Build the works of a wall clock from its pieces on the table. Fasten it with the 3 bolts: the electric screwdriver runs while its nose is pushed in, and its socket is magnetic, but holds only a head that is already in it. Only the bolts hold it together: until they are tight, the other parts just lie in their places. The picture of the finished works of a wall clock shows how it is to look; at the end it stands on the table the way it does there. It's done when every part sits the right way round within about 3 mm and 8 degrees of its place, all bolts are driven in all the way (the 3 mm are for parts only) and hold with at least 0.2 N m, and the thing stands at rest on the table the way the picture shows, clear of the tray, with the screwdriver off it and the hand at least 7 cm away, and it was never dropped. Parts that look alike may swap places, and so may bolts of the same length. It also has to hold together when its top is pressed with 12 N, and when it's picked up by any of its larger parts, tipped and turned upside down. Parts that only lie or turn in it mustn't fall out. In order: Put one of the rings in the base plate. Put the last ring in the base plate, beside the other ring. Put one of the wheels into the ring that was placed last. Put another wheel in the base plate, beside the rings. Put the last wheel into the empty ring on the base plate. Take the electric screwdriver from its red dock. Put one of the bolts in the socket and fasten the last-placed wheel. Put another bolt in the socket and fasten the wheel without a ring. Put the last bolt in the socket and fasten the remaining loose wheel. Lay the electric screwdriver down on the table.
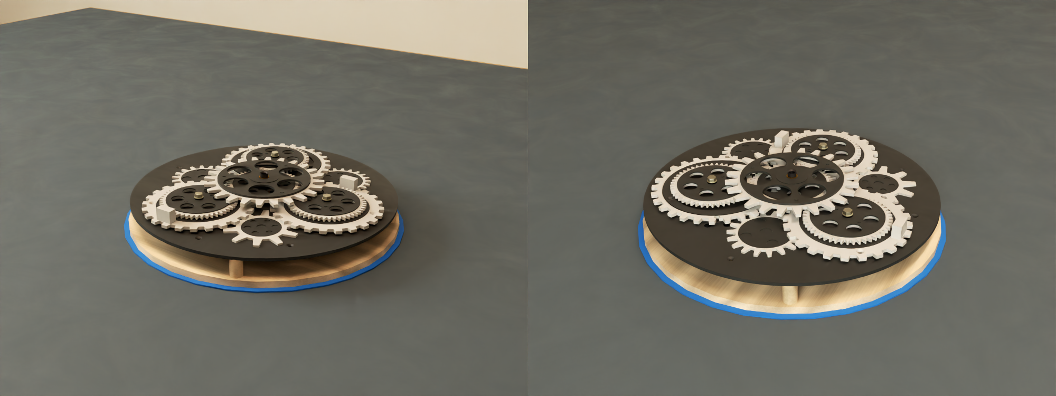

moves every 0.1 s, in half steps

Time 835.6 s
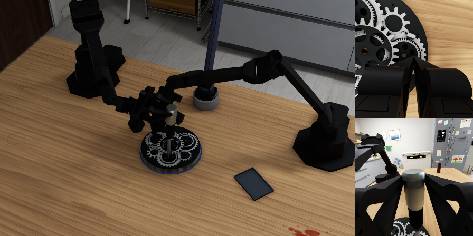C543 R497746520593496463462495407034 L483802547471594480411481542000

hold
hold
hold
hold
hold
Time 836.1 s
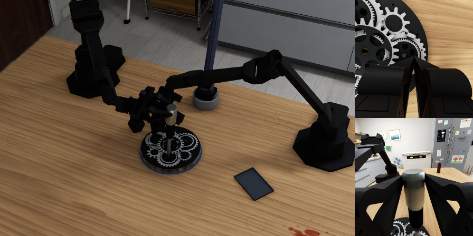C543 R497746520593496463462495407034 L483802547471594480411481542000

hold
hold
hold
hold
R504512499
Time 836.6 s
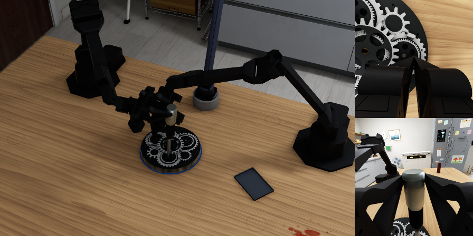C543 R497746520593496463462495407034 L483802547471594480411481542000

hold
hold
hold
hold
hold
